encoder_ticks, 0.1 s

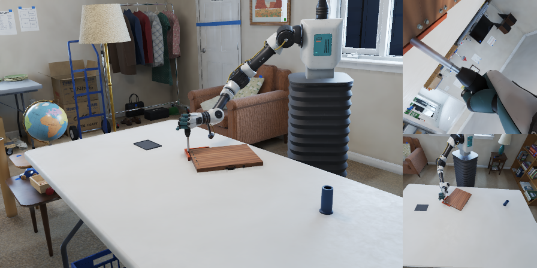R joints -15 48 57 -84 -41 64, 332 -731 161, 3 -100 -1, 100 3 4, 0, tips 35 65 102, 20 38 68, 6 37 68, -9 34 61, -23 34 56. Torso joints 420. Base. Camera 2206 -254 692, -94 -17 -29, -17 98 -4
1881,2596,2696,1089,1580,2776,0,35,65,102,20,38,68,6,37,68,-9,34,61,-23,34,56,420,0,0,2048

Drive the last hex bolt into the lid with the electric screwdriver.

1864,2608,2723,1121,1573,2754,0,34,69,100,22,46,57,5,46,57,-10,42,50,-23,43,52,420,0,0,2048
